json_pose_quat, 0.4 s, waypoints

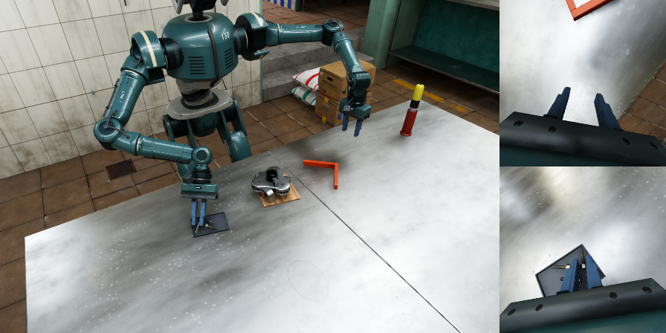R 536 -271 24, 53 -40 -75, -59 -80 0, 13. L 458 422 92, 0 1 -100, -98 -19 0, 46. Base. Camera 1256 -461 806, -70 37 -62, 49 87 -3
{"right": {"position": [0.536, -0.271, 0.024], "rotation": [0.112, 0.888, -0.292, 0.337], "gripper": 0.013}, "left": {"position": [0.458, 0.422, 0.092], "rotation": [0.002, -0.773, 0.635, 0.003], "gripper": 0.046}, "base": [0.000, 0.000, 0.000]}

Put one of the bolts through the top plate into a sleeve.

{"right": {"position": [0.536, -0.269, 0.039], "rotation": [0.106, 0.888, -0.301, 0.331], "gripper": 0.000}}
